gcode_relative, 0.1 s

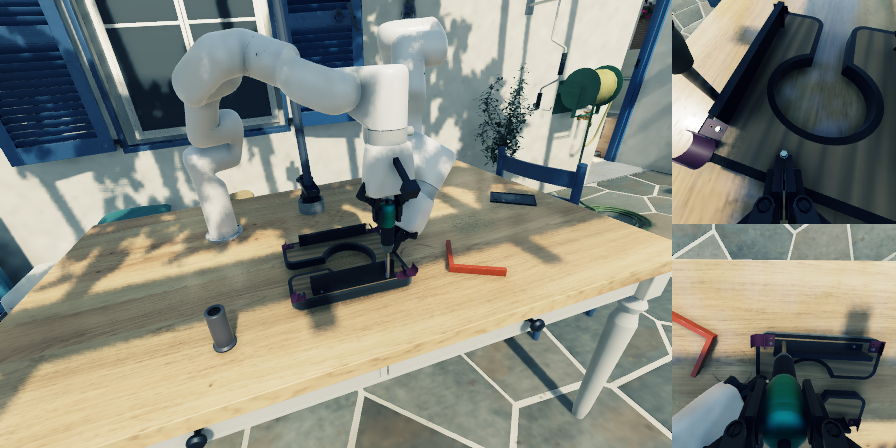R 532 72 203, 0 0 -100, 1 -100 0, 36. L 438 135 54, 16 -60 -78, -97 -26 0, 2. Camera 1072 -184 487, -86 22 -46, 29 95 -8

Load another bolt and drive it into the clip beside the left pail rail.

T1 G91 G1 X-0.2 Y-0.2 Z2.7 A0.1 B-0.1 C0.4 S0.0
T2 G91 G1 X0.0 Y0.0 Z0.0 A0.0 B0.0 C0.0 S0.0
